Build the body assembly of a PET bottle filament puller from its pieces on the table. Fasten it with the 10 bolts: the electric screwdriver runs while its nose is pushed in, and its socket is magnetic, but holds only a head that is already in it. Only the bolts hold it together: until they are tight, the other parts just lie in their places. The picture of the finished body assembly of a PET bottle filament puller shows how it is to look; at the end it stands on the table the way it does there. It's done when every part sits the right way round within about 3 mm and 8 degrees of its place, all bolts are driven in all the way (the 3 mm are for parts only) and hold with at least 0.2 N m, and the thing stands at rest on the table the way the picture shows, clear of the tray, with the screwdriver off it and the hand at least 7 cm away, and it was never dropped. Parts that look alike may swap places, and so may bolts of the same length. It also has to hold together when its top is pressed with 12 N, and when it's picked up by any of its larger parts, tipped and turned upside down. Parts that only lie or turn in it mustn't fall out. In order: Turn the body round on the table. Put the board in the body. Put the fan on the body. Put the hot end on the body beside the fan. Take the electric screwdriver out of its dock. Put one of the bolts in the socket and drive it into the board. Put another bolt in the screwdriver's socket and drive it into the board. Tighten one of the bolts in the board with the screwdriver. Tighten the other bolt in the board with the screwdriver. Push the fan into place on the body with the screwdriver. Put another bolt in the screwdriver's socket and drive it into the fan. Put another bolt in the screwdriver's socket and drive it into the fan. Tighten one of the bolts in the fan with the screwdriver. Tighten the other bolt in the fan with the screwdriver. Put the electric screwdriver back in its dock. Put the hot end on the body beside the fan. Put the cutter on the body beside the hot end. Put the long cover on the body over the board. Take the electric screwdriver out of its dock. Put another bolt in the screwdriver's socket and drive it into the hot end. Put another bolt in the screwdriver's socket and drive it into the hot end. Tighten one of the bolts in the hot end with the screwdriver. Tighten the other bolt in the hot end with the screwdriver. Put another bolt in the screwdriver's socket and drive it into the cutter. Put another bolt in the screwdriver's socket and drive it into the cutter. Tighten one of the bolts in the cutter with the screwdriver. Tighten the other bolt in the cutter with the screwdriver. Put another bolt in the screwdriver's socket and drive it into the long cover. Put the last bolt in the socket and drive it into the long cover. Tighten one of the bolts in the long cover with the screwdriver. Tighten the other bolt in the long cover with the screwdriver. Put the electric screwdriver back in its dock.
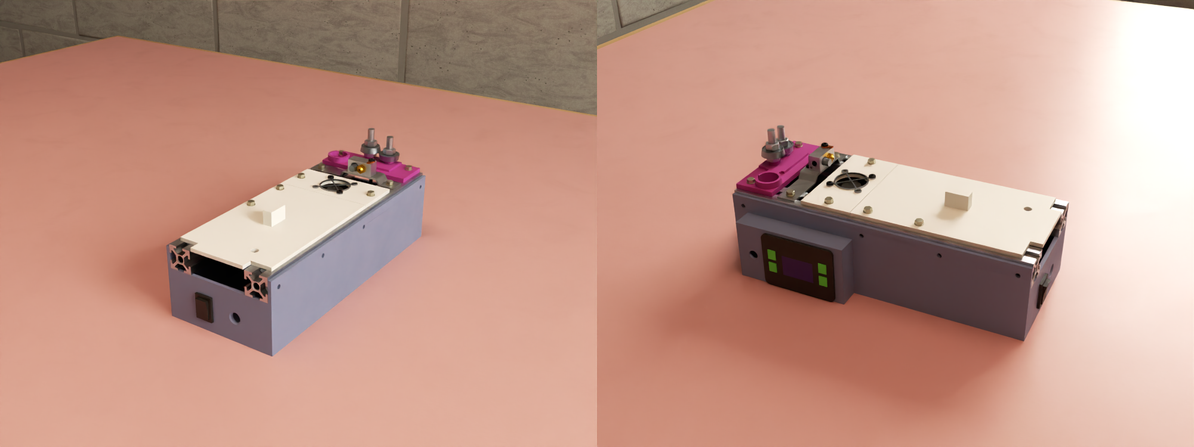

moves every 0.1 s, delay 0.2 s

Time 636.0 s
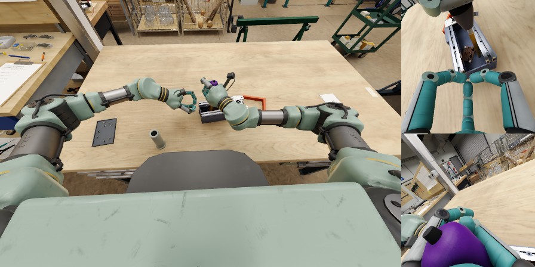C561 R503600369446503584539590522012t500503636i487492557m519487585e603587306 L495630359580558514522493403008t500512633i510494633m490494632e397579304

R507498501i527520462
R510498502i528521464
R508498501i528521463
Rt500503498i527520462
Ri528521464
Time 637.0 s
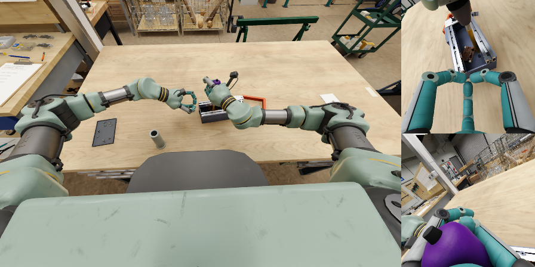C561 R506600369446503584538590522012t500503635i487492557m519487585e606586305 L495630359580558514522493403008t500512633i510494633m490494632e397579304

R500496499i528521464
R500495499i528521463
Ri527520462
Ri528521464
Ri528521463
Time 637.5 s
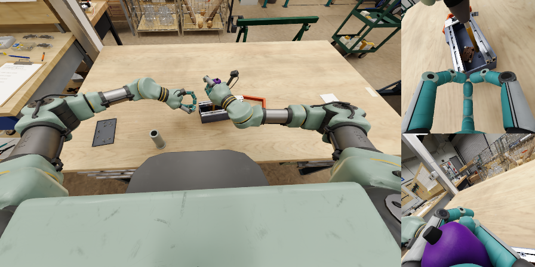C561 R506598369446503584538590522012t500503635i487492557m519487585e606585305 L495630359580558514522493403008t500512633i510494633m490494632e397579304

Ri527520462
Ri528521464
Ri528521463
Ri527520462
Ri528521464
Ri528521463
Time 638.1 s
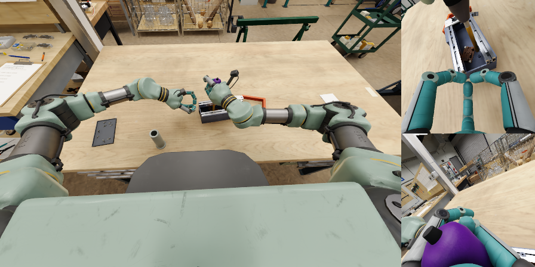C561 R506598369446503584538590522012t500503635i487492557m519487585e606585305 L495630359580558514522493403008t500512633i510494633m490494632e397579304

Ri527520462
Ri528521464
Ri528521463
Ri527520462
Ri528521464
Ri528521463
Ri527520462
Ri528521464
Ri528521463
Ri527520462
Ri528521464
Ri528521463
Ri527520462
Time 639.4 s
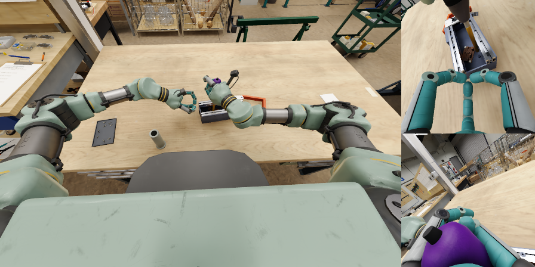C561 R506598369446503584538590522012t500503635i487492557m519487585e606585305 L495630359580558514522493403008t500512633i510494633m490494632e397579304

Ri528521464
Ri528521463
Ri527520462
Ri528521464
Ri528521463
Ri527520462
Ri528521464
Ri528521463
Ri527520462
Ri528521464
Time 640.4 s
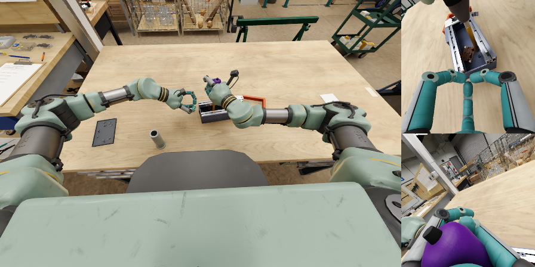C561 R506598369446503584538590522012t500503635i487492557m519487585e606585305 L495630359580558514522493403008t500512633i510494633m490494632e397579304

Ri528521463
Ri527520462
Ri528521464
Ri528521463
Ri527520462
Ri528521464
Ri528521463
Ri527520462
Ri528521464
Ri528521463
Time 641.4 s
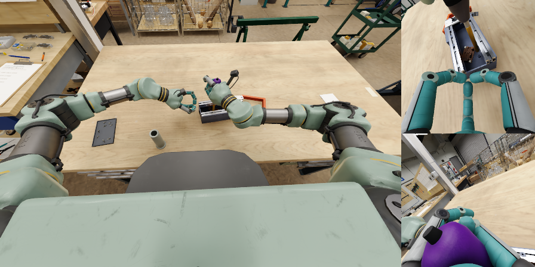C561 R506598369446503584538590522012t500503635i487492557m519487585e606585305 L495630359580558514522493403008t500512633i510494633m490494632e397579304

Ri527520462
Ri528521464
Ri528521463
Ri527520462
Ri528521464
Ri528521463
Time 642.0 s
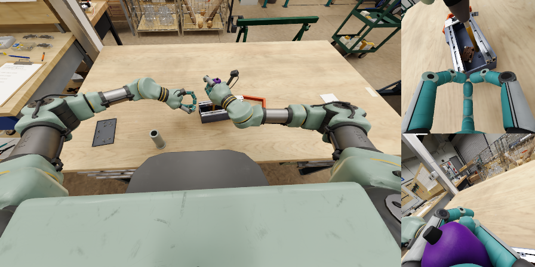C561 R506598369446503584538590522012t500503635i487492557m519487585e606585305 L495630359580558514522493403008t500512633i510494633m490494632e397579304

Ri527520462
Ri528521464
Ri528521463
Ri527520462
Ri528521464
Ri528521463
R497498496i527520462
R494498493i528521464
R493498492i528521463
R495499494i527520462
Ri528521464
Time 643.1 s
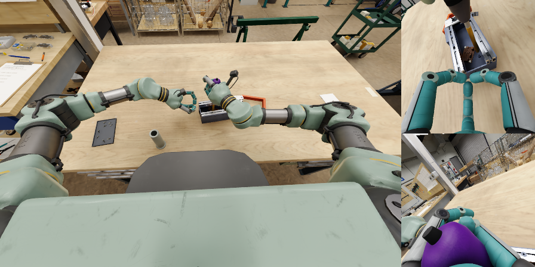C561 R505598369446502584538590522012t500503635i487492557m519487585e605586306 L495630359580558514522493403008t500512633i510494633m490494632e397579304

Ri528521463
Ri527520462
Ri528521464
R499499499i528521463
Ri527520462
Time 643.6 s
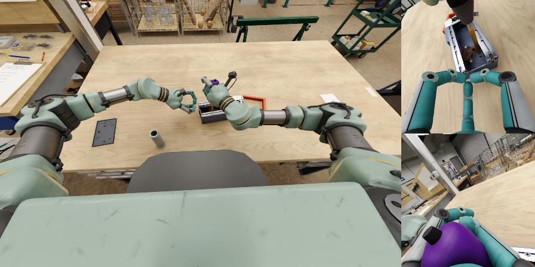C561 R504598368446502584538589523012t500503635i487492557m519487585e604587306 L495630359580558514522493403008t500512633i510494633m490494632e397579304

Ri528521464
R500498499i528521463
Ri527520462
Ri528521464
Ri528521463
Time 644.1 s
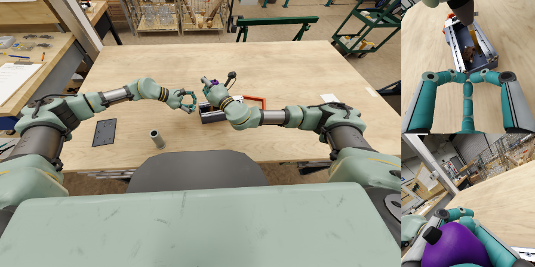C561 R504599368446502584538590523012t500503635i487492557m519487585e604587306 L495630359580558514522493403008t500512633i510494633m490494632e397579304

R500498499i527520462
Ri528521464
R499498499i528521463
Ri527520462
Ri528521464
Ri528521463
Ri527520462
Ri528521464
Ri528521463
Ri527520462
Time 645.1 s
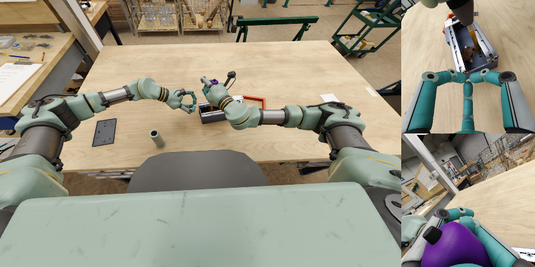C561 R503599368446502584538590522012t500503635i487492557m519487585e604587306 L495630359580558514522493403008t500512633i510494633m490494632e397579304

Ri528521464
Ri528521463
Ri527520462
Ri528521464
Ri528521463
Ri527520462
Ri528521464
Ri528521463
Ri527520462
Ri528521464
Ri528521463
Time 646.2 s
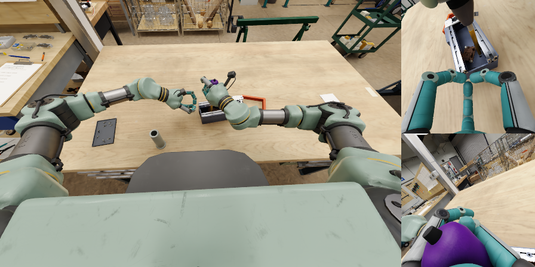C561 R503599368446503584538590522012t500503635i487492557m519487585e604587306 L495630359580558514522493403008t500512633i510494633m490494632e397579304

Ri527520462
Ri528521464
Ri528521463
Ri527520462
Ri528521464
Ri528521463
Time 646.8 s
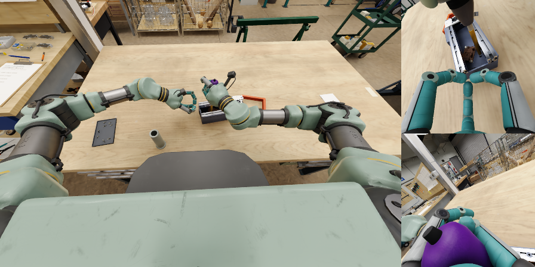C561 R503599368446503584538590522012t500503635i487492557m519487585e604587306 L495630359580558514522493403008t500512633i510494633m490494632e397579304

Ri527520462
Ri528521464
Ri528521463
Ri527520462
Ri528521464
Ri528521463
Ri527520462
Ri528521464
Ri528521463
Ri527520462
Ri528521464
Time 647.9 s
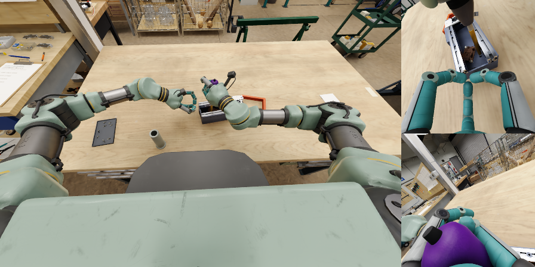C561 R503599368446503584538590522012t500503635i487492557m519487585e604587306 L495630359580558514522493403008t500512633i510494633m490494632e397579304

Ri528521463
Ri527520462
Ri528521464
Ri528521463
Ri527520462
Ri528521464
Ri528521463
Ri527520462
Ri528521464
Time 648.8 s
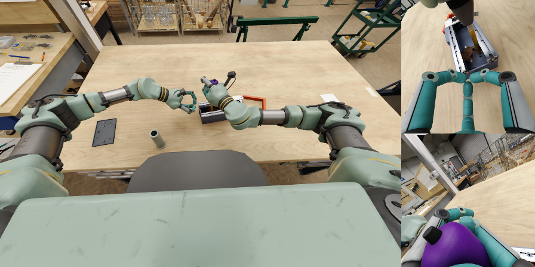C561 R503599368446503584538590522012t500503635i487492557m519487585e604587306 L495630359580558514522493403008t500512633i510494633m490494632e397579304

Ri528521463
Ri527520462
Ri528521464
Ri528521463
Ri527520462
Ri528521464
Ri528521463
Ri527520462
Ri528521464
Ri528521463
Ri527520462
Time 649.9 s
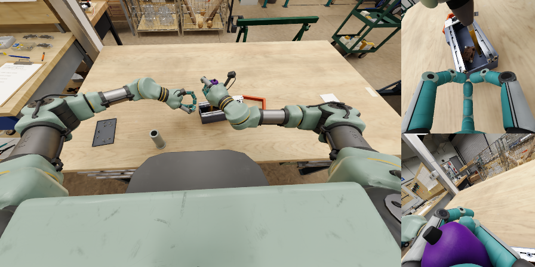C561 R503599368446503584538590522012t500503635i487492557m519487585e604587306 L495630359580558514522493403008t500512633i510494633m490494632e397579304

R501500498i528521464
Ri528521463
R501501499i527520462
R501500499i528521464
Ri528521463
R500500498i527520462
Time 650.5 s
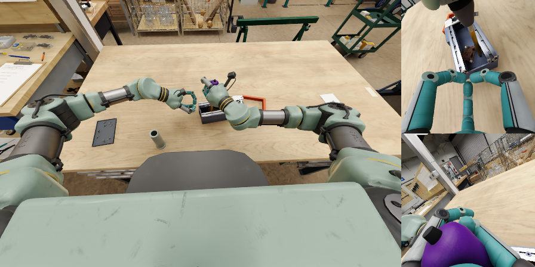C561 R504599368446502584538590522012t500503635i487492557m519487585e604587306 L495630359580558514522493403008t500512633i510494633m490494632e397579304

Ri528521464
R500500499i528521463
R500500499i527520462
Ri528521464
Ri528521463
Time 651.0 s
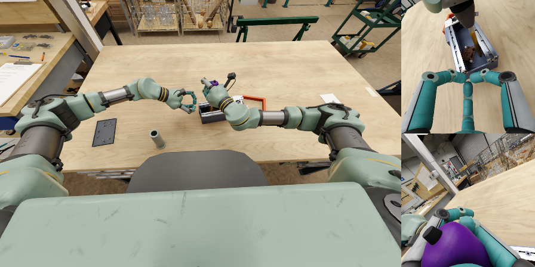C561 R504600368446502584538590522012t500503635i487492557m519487585e604587306 L495630359580558514522493403008t500512633i510494633m490494632e397579304

Ri527520462
Ri528521464
Ri528521463
Ri527520462
Ri528521464
Ri528521463
Ri527520462
Ri528521464
Ri528521463
Ri527520462
Ri528521464
Ri528521463
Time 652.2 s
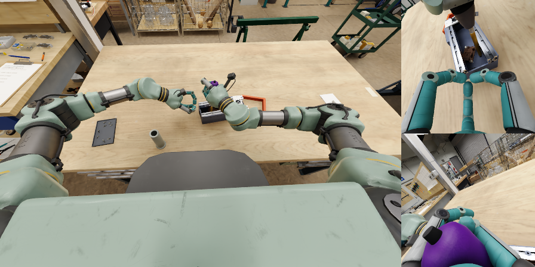C561 R504600368446502584538590522012t500503635i487492557m519487585e604588306 L495630359580558514522493403008t500512633i510494633m490494632e397579304

Ri527520462
Ri528521464
Ri528521463
Ri527520462
Ri528521464
Ri528521463
Ri527520462
R500499499i528521464
Ri528521463
Ri527520462
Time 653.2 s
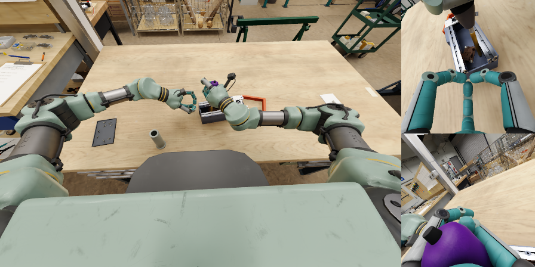C561 R504600368446502584538590522012t500503635i487492557m519487585e604588306 L495630359580558514522493403008t500512633i510494633m490494632e397579304

R500499499i528521464
Ri528521463
Ri527520462
Ri528521464
Ri528521463
Ri527520462
Ri528521464
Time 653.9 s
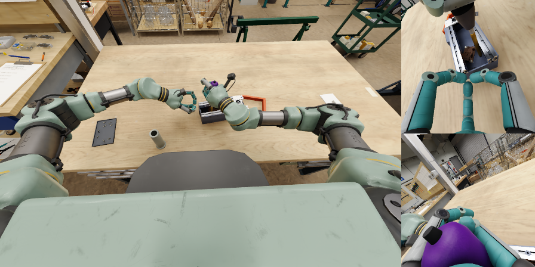C561 R504601368446503584538590522012t500503635i487492557m519487585e604588306 L495630359580558514522493403008t500512633i510494633m490494632e397579304

Ri528521463
Ri527520462
Ri528521464
Ri528521463
Ri527520462
Ri528521464
Ri528521463
Ri527520462
Ri528521464
Ri528521463
Ri527520462
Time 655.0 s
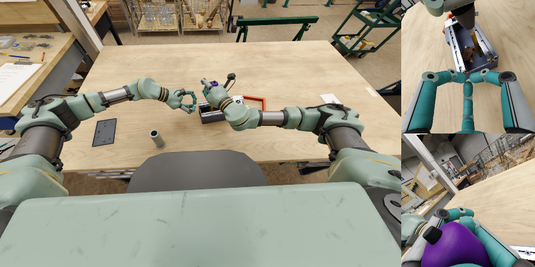C561 R504601368446503584538590522012t500503635i487492557m519487585e604588306 L495630359580558514522493403008t500512633i510494633m490494632e397579304

Ri528521464
Ri528521463
Ri527520462
R500497498i528521464
R500495498i528521463
R500493498i527520462
R501491499i528521464
R500490499i528521463
R500489499i527520462
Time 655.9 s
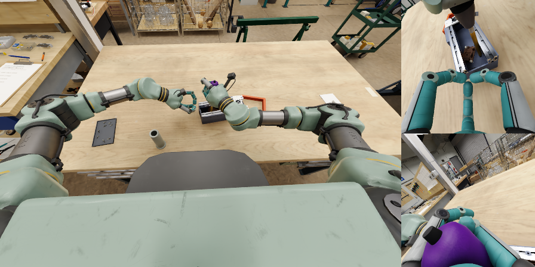C561 R504600368446503584538590522012t500503635i487492557m519487585e604587306 L495630359580558514522493403008t500512633i510494633m490494632e397579304

R500490499i528521464
R500492499i528521463
R500493499i527520462
Ri528521464
Ri528521463
